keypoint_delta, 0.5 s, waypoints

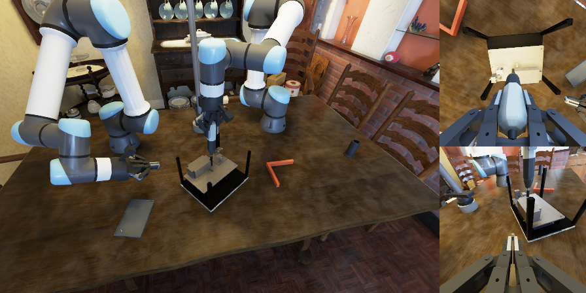R -259 552 524, 75 43 50, 50 13 -86, 2. L -30 431 590, -3 100 1, -74 -2 -67, 32. Camera 1446, 0 66 76, 100 0 0

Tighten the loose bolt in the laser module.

R506515517502431528503426539 L500504500507499507493499494
